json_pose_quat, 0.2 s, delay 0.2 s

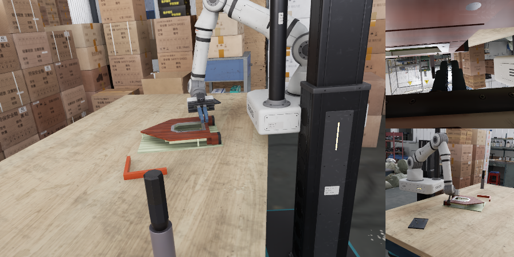R 57 397 73, -91 -12 -40, 13 -99 0, 6. Base. Camera -1004 390 427, 94 5 -34, 2 -100 -8
{"arm": {"position": [0.057, 0.397, 0.073], "rotation": [0.037, 0.835, 0.056, -0.546], "gripper": 0.006}, "base": [0.000, 0.000, 0.000]}

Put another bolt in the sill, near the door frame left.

{"arm": {"position": [0.040, 0.402, 0.067], "rotation": [0.036, 0.835, 0.056, -0.546], "gripper": 0.004}}
